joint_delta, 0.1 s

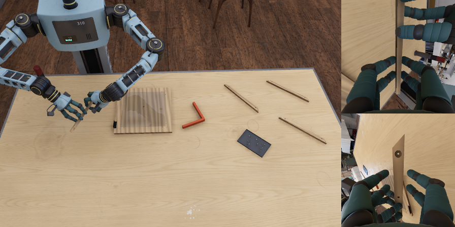R joints 72 48 -82 112 -108 45 5, 511 -30 915, 36 60 -72, -36 -62 -70, 36, tips 19 -26 131, 19 26 131, -19 26 131, -19 -26 131. L joints 77 36 -85 87 123 -73 102, 440 23 909, -36 -61 -71, -35 -61 71, 6, tips 19 12 130, 19 -10 130, -19 -11 130, -19 11 130. Torso joints 654. Base. Camera 1338 253 1995, -57 11 -81, 18 98 1

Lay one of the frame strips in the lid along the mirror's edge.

R500501500501499500501498t500502500i500498500m500498500r500502500 L500500500500500500500494t500485493i500526484m500526484r500474485 B500500500
